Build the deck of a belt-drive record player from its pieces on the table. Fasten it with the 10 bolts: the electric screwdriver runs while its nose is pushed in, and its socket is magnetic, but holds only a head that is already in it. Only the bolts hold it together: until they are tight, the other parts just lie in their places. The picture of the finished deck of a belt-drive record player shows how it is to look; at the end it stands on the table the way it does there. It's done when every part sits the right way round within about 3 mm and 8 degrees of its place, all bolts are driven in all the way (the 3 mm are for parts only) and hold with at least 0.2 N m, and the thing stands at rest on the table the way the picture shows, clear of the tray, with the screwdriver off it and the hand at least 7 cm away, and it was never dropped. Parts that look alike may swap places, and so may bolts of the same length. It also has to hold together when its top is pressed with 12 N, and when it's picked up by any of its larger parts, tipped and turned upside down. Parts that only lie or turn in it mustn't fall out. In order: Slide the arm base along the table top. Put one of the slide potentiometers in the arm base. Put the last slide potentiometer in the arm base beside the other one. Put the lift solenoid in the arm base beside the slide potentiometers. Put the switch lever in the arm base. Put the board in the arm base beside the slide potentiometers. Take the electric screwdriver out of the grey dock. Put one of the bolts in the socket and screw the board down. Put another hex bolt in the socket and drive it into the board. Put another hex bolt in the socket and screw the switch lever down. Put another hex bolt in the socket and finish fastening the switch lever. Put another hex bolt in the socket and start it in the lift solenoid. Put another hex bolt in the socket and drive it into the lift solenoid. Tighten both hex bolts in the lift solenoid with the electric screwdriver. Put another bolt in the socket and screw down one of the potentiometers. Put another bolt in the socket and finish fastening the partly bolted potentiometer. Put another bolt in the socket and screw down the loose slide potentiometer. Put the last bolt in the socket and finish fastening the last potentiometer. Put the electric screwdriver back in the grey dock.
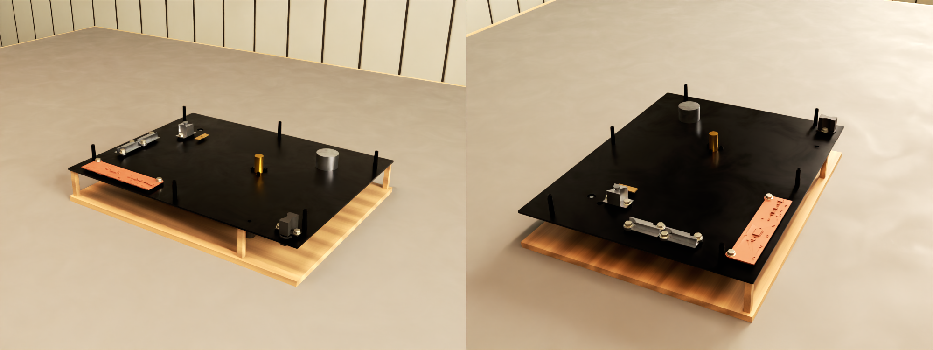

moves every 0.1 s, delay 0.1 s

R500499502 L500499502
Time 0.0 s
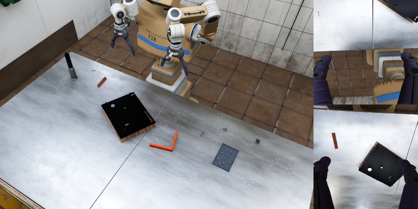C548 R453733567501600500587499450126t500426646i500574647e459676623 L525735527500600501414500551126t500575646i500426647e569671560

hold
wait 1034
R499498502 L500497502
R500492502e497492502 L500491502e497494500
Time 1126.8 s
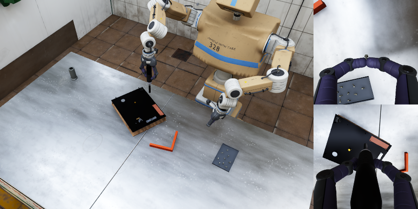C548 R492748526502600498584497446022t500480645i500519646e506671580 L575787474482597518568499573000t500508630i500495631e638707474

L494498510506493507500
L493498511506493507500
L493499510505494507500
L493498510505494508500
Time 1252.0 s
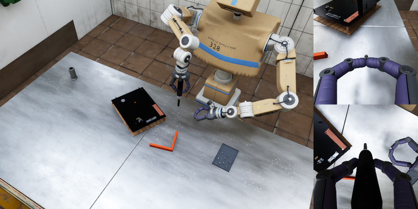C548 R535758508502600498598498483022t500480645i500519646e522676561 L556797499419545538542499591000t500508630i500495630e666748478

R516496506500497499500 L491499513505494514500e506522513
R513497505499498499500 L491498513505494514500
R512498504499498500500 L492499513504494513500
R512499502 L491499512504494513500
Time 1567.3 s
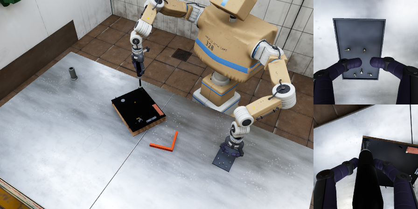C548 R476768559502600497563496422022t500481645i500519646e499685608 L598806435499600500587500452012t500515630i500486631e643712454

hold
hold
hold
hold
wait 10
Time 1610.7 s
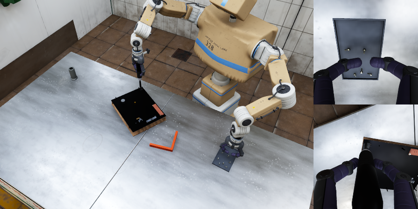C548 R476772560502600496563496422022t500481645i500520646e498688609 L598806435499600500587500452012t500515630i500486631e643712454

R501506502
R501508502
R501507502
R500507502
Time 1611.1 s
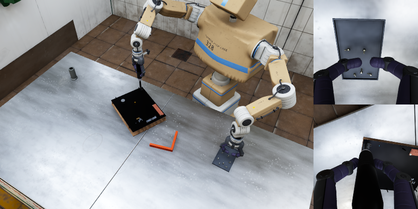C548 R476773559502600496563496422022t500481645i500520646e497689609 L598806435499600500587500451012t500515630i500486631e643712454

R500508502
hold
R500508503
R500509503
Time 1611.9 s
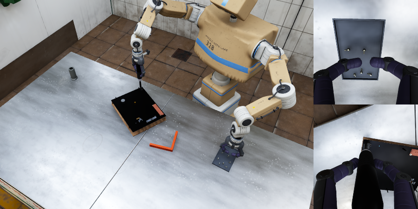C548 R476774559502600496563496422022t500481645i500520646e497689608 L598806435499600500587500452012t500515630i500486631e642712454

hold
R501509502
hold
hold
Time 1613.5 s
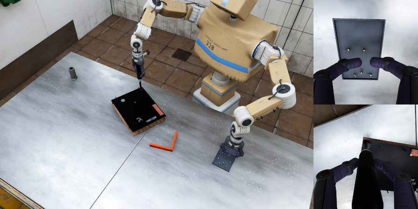C548 R476774559502600496563496422022t500481645i500520646e497689608 L598806435499600500587500452012t500515630i500486631e642712454

hold
R500509502
hold
hold
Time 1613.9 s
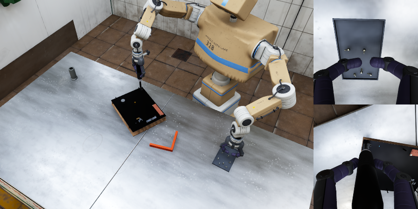C548 R476774559502600496563496422022t500481645i500520646e497689608 L598806435499600500587500452012t500515630i500486631e642712454

hold
hold
hold
hold
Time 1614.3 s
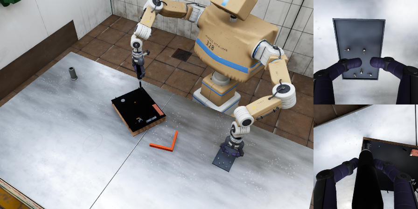C548 R476774559502600496563496422022t500481645i500520646e497689608 L598806435499600500587500452012t500515630i500486631e642712454

hold
hold
R500508503
hold
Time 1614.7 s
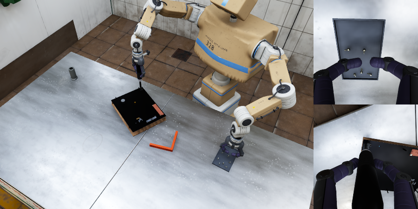C548 R476774559502600496563496422022t500481645i500520646e497689608 L598806435499600500587500452012t500515630i500486631e642712454

hold
hold
hold
Re489536497
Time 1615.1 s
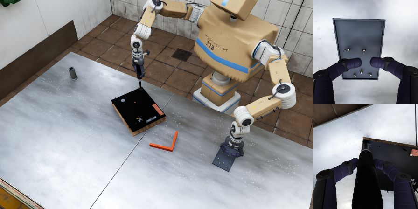C548 R476774559502600496563496422022t500481645i500520646e497689608 L598806435499600500587500452012t500515630i500486631e642712454

hold
hold
hold
hold
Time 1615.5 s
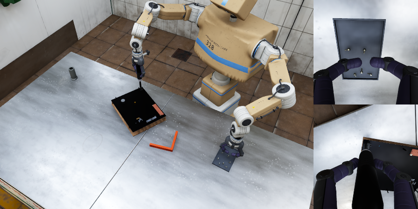C548 R476774559502600496563496422022t500481645i500520646e494697608 L598806435499600500587500452012t500515630i500486631e642712454

hold
hold
hold
hold
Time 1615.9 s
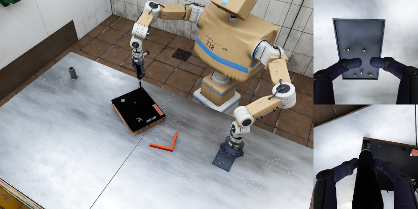C548 R476774559502600496563496422022t500481645i500520646e494697608 L598806435499600500587500452012t500515630i500486631e642712454

hold
hold
hold
hold
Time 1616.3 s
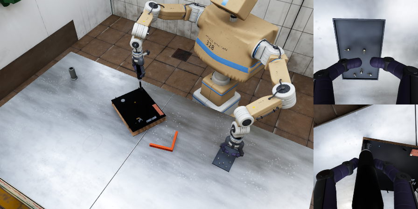C548 R476774559502600496563496422022t500481645i500520646e494697608 L598806435499600500587500452012t500515630i500486631e642712454

hold
R500505503
R500499502e503495496
R498496504499500499500
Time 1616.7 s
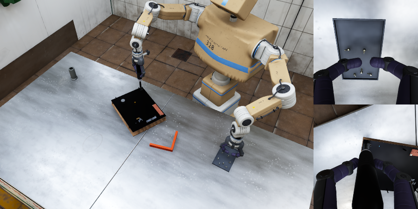C548 R476774559502600496563496422022t500481645i500520646e495696608 L598806435500600500587500451012t500515630i500486631e642712454

R496496508496500496500e497496511
R495498509495500496500
R497496506i500459476e500496504
R501494502501500501500
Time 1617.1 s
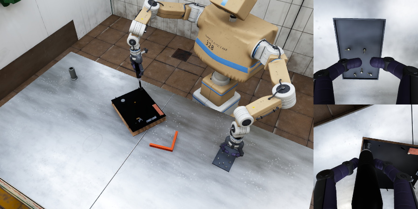C548 R474773561507599491563489423022t500481645i500520646e494694613 L598806435500600500587500452012t500515630i500486631e643712454

R504492499503500503500
R506492498503500503500e508490487
R506494497504500503500
R505496498503500503500
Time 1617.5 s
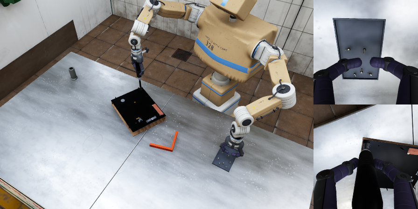C548 R476771560503600496563495422022t500481645i500519646e496691609 L598806435499600500587500452012t500515630i500486631e643712454

hold
hold
R500498502
hold
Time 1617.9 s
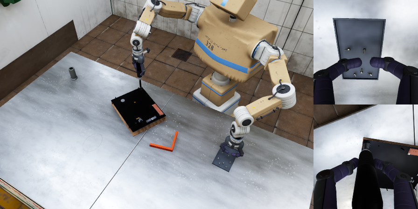C548 R476771560502600497563497422022t500481645i500520646e497690609 L598806435499600500587500452012t500515630i500486631e643712454

hold
hold
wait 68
R501497501 L500500501t500499500
R501493501e504495496 L500505501500498500500
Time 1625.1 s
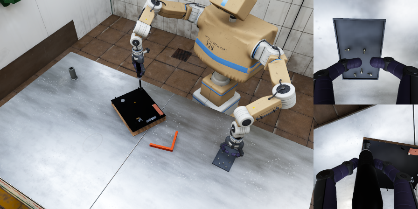C548 R476771560502600497563497422022t500481645i500520646e497690609 L598806435499600500587500452012t500515630i500486631e643712454

R501490502 L501509501500496500500t500499499i500502499
R501489502 L500511501500496500500t500499500i500501500
R501491502e504494496 L500512502500497500500
L500510501499498500500
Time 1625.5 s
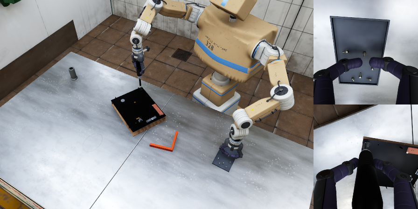C548 R476767560502600497563497422022t500481645i500520646e498687609 L598811435500600500590500456010t500514630i500487631e641715454

L500507501
hold
hold
L501498502
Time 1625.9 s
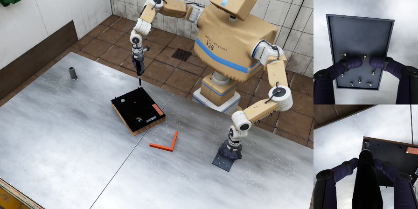C548 R476767560502600497563497422022t500481645i500520646e498687608 L597813435500600500590500457010t500514630i500487631e641716454

hold
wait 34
L500498502
hold
hold
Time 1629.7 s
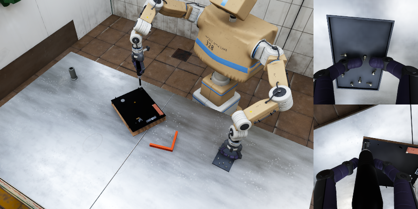C548 R476767560502600497563497422022t500481645i500520646e498687608 L597813435500600499590500457010t500514630i500487631e641716454

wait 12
L500500501
L500501502
L501501502
hold
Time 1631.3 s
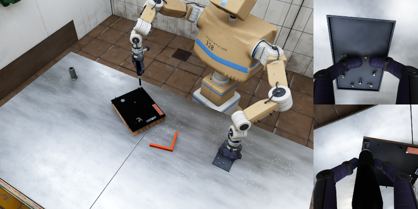C548 R476767560502600497563497422022t500481645i500520646e498687608 L597814435500600500590500457010t500514630i500487631e641717454

L501500501
hold
L500500501
L500498501
hold
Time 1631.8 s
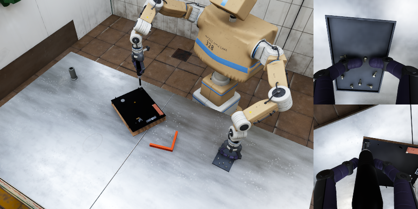C548 R476767560502600497563497422022t500481645i500520646e498687608 L597814435500600499590500457010t500514630i500487631e641717454

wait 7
Lt500499500i500501500
Lt500495500i500505500
hold
Lt500496500i500505500
Lt500496500i500505500
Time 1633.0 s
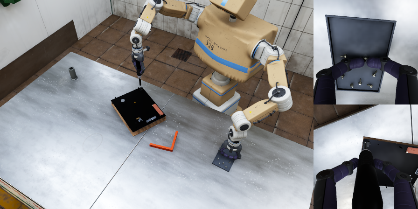C548 R476767560502600497563497422022t500481645i500520646e498687608 L597814435500600499590500457001t500509630i500491631e641717454

L501499502t500496500i500505500
Lt500500499i500502499
L501500501t500499499i500503498
L501500501t500499498
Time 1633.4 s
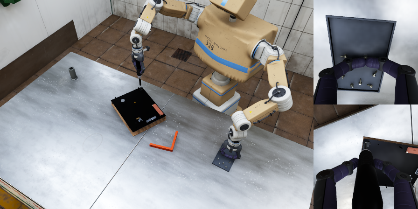C548 R476767560502600497563497422022t500481645i500520646e498687608 L597815435500600499590500457000t500508630i500494631e641717454

Lt500498499i500504498
hold
L501498501
hold
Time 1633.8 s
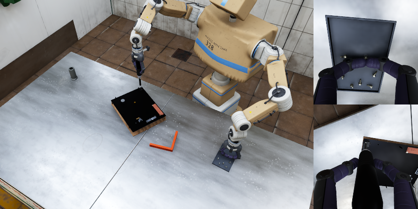C548 R476767560502600497563497422022t500481645i500520646e498687608 L597815435500600499590500457000t500508630i500494630e641717454

L500499501
hold
Li500503499
hold
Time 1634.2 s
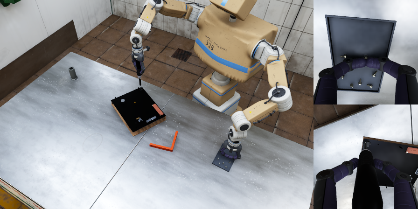C548 R476767560502600497563497422022t500481645i500520646e498687608 L597815435500600499590500457000t500508630i500494631e641717454

hold
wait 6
Le506529502
hold
hold
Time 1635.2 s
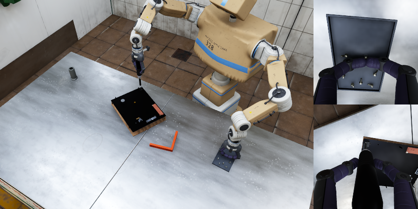C548 R476767560502600497563497422022t500481645i500520646e498687608 L597815435499600499590500457000t500508630i500494631e643723455

L502498501i500504498
L501491502t500495497i500507496
L500483501i500508495
L501479501e499485499
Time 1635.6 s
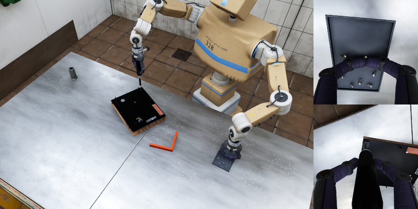C548 R476767560502600497563497422022t500481645i500520646e498687608 L597813435500600499590500457000t500507630i500494631e643722454

L502480502t500495497
L501486502e498488500
L501494502
hold
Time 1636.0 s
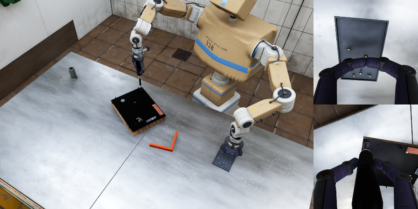C548 R476767560502600497563497422022t500481645i500520646e498687608 L598806435500600499590500457000t500507630i500494631e644717454

L501498501
hold
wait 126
L500498502500499500500
R502496501 L497496506500493500500e494496501
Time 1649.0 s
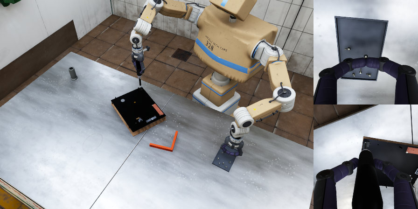C548 R476767560502600497563497422022t500481645i500520646e498687608 L598806435500600499590500457000t500507630i500494631e644717454

R503493501 L493493510500484500500e492491501
R504492501e505493496 L488490516501475501500e489488501
R505492500 L484489522502468501500e486489502
R508490497499499500500 L481486525503467501500e484487503
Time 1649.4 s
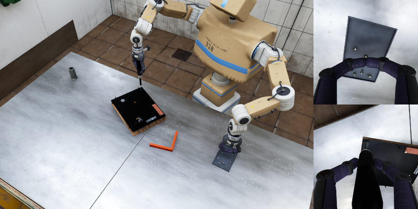C548 R477765559502600497563497422022t500481645i500520646e499683608 L594803440499600500599501483000t500507630i500494631e641712454

R512496496500498500500 L483489527505468501500
R513496495e509497493 L482489526506472501500e488494502
R514494492500499500500 L481490526508475502500
R515495493500498500500 L482491524509479502500
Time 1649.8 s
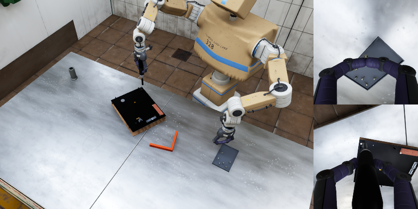C548 R481764557502600497564497423022t500481645i500519646e502682607 L586800451497600506596501527000t500507630i500494631e637710455

R516494494 L483492523510483503500
R517496494499498500500 L483495524511487505500e498504500
R516496494 L483496525512491506500
R516497493500499500500 L482497526512493507500
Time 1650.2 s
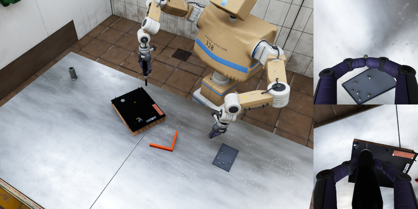C548 R488762553501600497566497425022t500481645i500520646e503681605 L578797461489597520587500549000t500507630i500494631e637711455

R516496492500498500500 L481499526512494508500
R517496492 L482500525512494509500
R517495492500498500500e507496490 L482499525512494509500
R517495492 L482498525511494509500
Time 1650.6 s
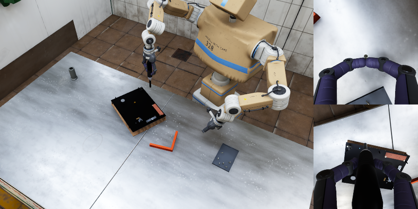C548 R494761549501600497568497427022t500481645i500520646e505680602 L570797472476591535582500557000t500507630i500494631e639717455

R517496492499498500500e510493491 L481498525511495509500
R517497494 L482499525511495509500
R517496495500499500500 L481499525511494510500
R516495493500498500500 L481498525511494510500
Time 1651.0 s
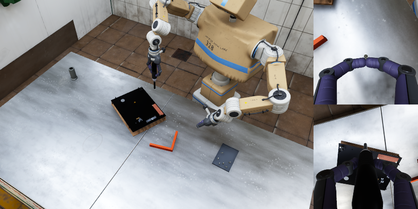C548 R501760545501600497569497428022t500481645i500520646e508677600 L562797483463581546578499563000t500507630i500494631e641724455

R515495492 L481498525510494510500
R515495493499499500500 L482499525510494511500i500508495
R515496494499498500500 L482499526510494511500
R514496494500498500500 L482499526510494511500
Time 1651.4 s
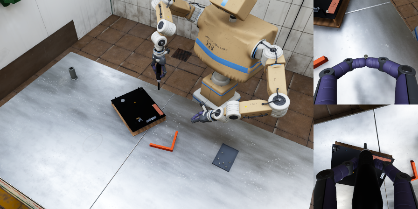C548 R507759541501600496571497430022t500481645i500520646e511677596 L553797494448566554572500569000t500507630i500494631e643733456

R514495493 L482498525509495511500
R515495492500499500500 L481499525509494511500
R514496493500498500500 L482500525509494511500
R515496494 L482500526509494512500
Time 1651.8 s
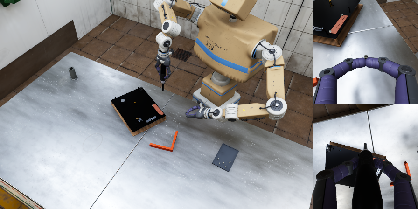C548 R513758537501600497573497432022t500481645i500520646e515676592 L545796505435550558566499575000t500507630i500494631e643743460

R515495494499498500500 L481500525508494512500
R514496495 L482501525508494512500
R513498495 L483500524508494512500e493526517
R512499495500499500500 L483500526508494512500t500498499i500505497
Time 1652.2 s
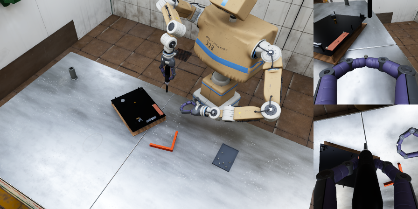C548 R519757534501600496574497433022t500481645i500520646e517676589 L537796515424531557560500580000t500507630i500494631e642754466

R511500496 L482500528507494512500
R510501497 L483500527506494512500
R509501496 L485500525506494511500
R508501497 L489500519505496508500
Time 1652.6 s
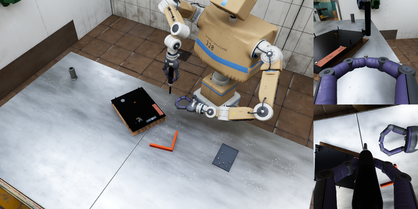C548 R524758532501600497575497434022t500481645i500520646e520677586 L530796526416511553553500585000t500507630i500494631e638766476

R507501498 L492500513503497506500
R507501499 L496499508
R507501499e505500496 L499499504
R505500500
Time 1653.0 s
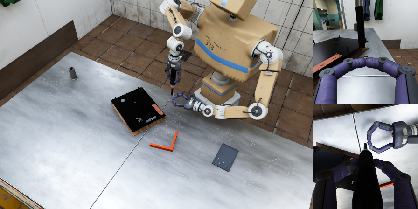C548 R526759530501600497575497434022t500481645i500520646e521677585 L527796530414503550550500586000t500507630i500494631e637769480

R502498501
L500499501
hold
hold
hold
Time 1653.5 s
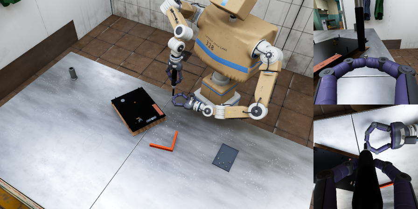C548 R527759530501600497575497434022t500481645i500520646e522677585 L527796530414503550550500586000t500507630i500495631e637770481

hold
hold
hold
hold
hold
hold
hold
hold
hold
hold
hold
hold
hold
hold
hold
hold
hold
hold
hold
hold
hold
hold
hold
hold
hold
hold
hold
hold
hold
hold
hold
hold
hold
hold
hold
hold
hold
Li500506496
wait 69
Lt500498500
hold
hold
hold
hold
hold
hold
hold
hold
hold
hold
hold
hold
hold
hold
R501499502
R503502504500503500500
R504504505500504500500
hold
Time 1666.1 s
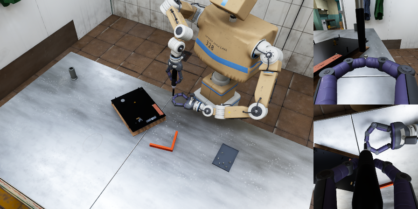C548 R528761530501600497573497432022t500481645i500520646e521678585 L527796530414503550550500586000t500506630i500494631e637770481

hold
R501498502
hold
hold
hold
hold
hold
hold
hold
hold
hold
hold
hold
hold
Li500507495
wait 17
R500499502
hold
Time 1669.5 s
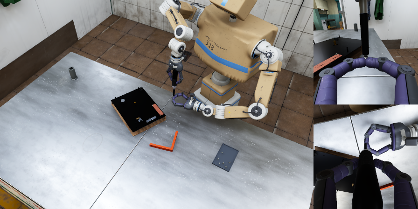C548 R528761531501600497572497431022t500481645i500520646e520678585 L527796530414503550550500586000t500506630i500494631e637770481

R500500502
R500500501
R500501501
hold
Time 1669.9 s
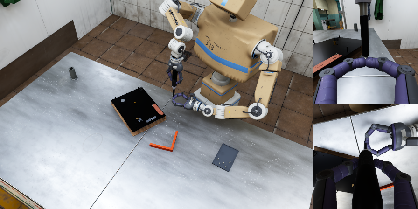C548 R528762531501600497572497431022t500481645i500520646e520678585 L527796530414503550550500586000t500506630i500494631e637770481

R500498502
hold
hold
R501498501
